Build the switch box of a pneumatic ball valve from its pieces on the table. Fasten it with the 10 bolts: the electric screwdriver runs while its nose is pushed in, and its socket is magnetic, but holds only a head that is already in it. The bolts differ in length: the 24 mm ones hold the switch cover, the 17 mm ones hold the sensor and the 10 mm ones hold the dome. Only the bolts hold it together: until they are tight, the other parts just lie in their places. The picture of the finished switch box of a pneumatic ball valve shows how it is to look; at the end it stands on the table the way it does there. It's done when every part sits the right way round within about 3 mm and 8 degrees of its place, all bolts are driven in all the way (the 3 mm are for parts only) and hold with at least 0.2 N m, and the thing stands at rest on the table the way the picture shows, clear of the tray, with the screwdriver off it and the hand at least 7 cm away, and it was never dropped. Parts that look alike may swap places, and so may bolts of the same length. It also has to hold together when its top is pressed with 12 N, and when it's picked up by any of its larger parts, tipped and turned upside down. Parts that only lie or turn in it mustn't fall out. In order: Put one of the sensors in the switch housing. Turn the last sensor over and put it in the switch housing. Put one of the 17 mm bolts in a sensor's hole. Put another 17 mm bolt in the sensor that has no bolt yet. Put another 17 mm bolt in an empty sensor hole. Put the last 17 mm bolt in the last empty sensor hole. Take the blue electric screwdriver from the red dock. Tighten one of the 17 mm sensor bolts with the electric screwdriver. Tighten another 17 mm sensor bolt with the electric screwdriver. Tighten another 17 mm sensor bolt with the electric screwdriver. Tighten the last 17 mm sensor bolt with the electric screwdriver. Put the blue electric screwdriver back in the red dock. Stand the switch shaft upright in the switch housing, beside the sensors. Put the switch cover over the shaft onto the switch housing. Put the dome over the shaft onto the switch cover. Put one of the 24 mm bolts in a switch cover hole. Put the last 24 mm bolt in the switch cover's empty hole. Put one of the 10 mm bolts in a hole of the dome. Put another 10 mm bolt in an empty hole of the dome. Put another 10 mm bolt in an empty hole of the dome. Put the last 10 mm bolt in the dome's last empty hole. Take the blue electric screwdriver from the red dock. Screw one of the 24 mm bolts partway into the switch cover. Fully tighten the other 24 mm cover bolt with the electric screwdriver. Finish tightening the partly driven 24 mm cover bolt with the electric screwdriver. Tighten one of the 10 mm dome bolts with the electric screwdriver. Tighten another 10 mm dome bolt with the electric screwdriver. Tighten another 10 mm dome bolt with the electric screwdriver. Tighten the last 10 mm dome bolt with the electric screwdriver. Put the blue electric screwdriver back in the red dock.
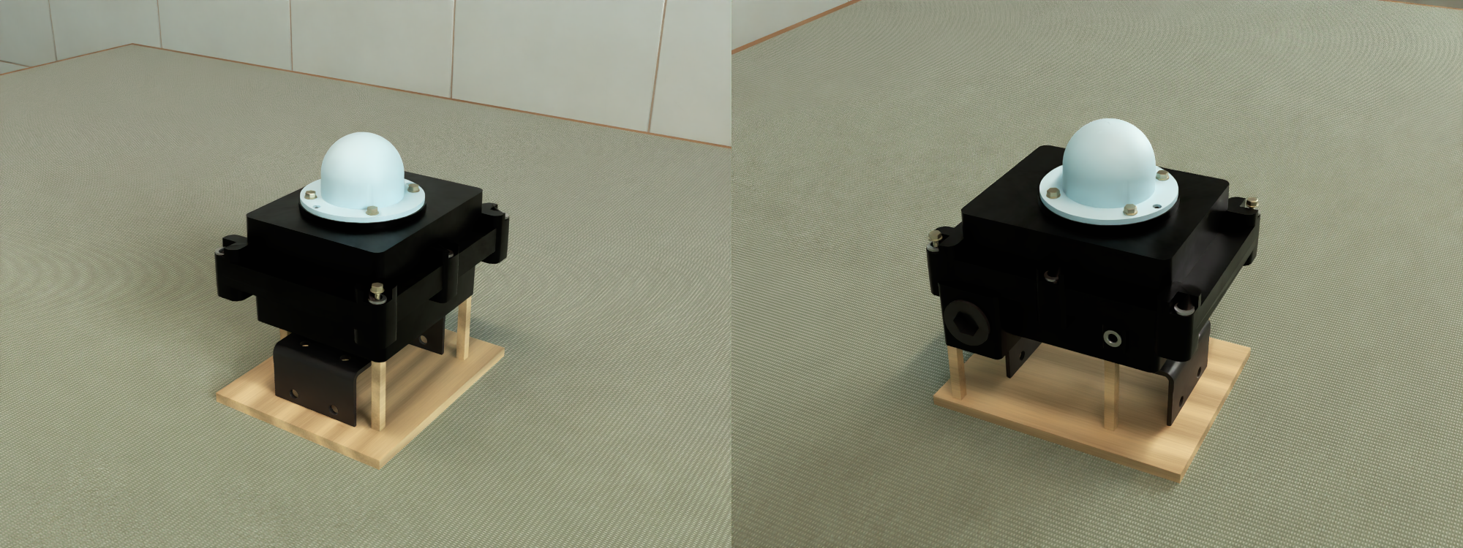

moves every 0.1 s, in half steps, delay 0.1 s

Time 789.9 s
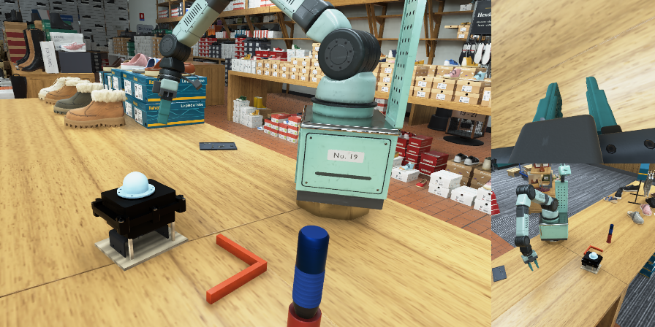C518 R438555519483596477471517594032e505444513

R540522592501514508500
R544524590503514507496
R548524591503514507500
R550524585504512508500
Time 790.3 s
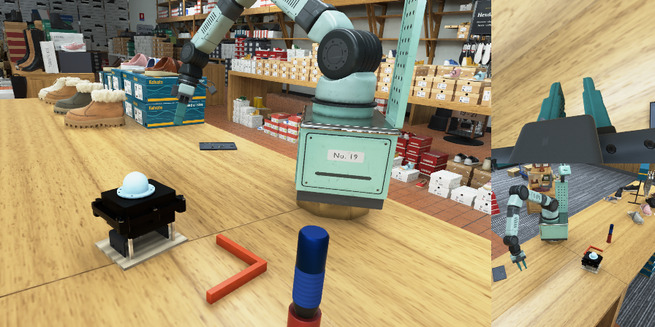C518 R446560539476595480479515597025e513447524

R556526584505512506500
R560528582505512506496
R562530581505514506500
R565532578507514505500
